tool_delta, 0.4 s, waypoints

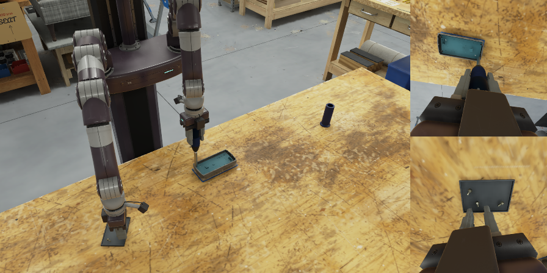R -280 976 664, 0 100 1, -15 -1 99, 26. L -41 833 968, 1 100 0, -85 1 -53, 37. Base. Camera 1767, 0 65 76, 100 0 0

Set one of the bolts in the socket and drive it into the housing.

R500500500500500500500 L500500506499500500490 B500500500
